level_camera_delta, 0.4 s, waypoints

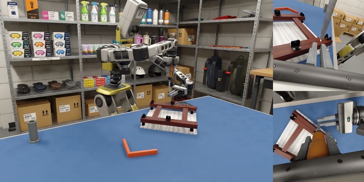R 232 258 1374, 0 100 1, 79 0 61, 35. L 240 405 1381, -78 21 -59, -61 0 79, 9. Base. Camera 507, 0 26 96, 100 -1 0

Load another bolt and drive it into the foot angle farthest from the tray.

R499496498500500500466 L501500501500500500501
